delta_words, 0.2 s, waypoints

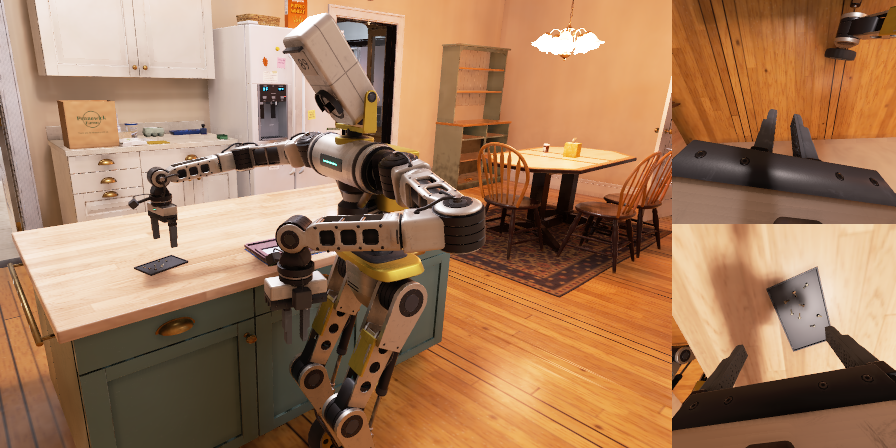R -556 514 1441, 1 100 0, -73 1 69, 110. L -69 479 798, 0 100 0, 92 1 40, 21. Base. Camera 620, 1 30 95, 100 -2 0

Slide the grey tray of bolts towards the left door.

R left 25 down 4 away 9 ccw 8 tipleft 1 open 1 L right 0 B500500500
